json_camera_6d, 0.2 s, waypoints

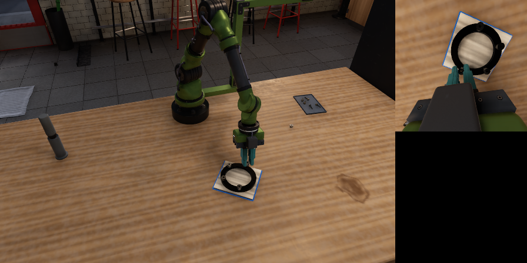R 176 105 1002, 6 88 46, -98 13 -12, 15. Camera 782, -2 -76 -65
{"arm": {"position": [0.176, 0.105, 1.002], "rotation": [0.170, 0.449, -0.877, -0.984, 0.130, -0.124], "gripper": 0.015}}

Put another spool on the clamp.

{"arm": {"position": [0.177, 0.111, 1.007], "rotation": [0.167, 0.448, -0.878, -0.984, 0.130, -0.121], "gripper": 0.010}}
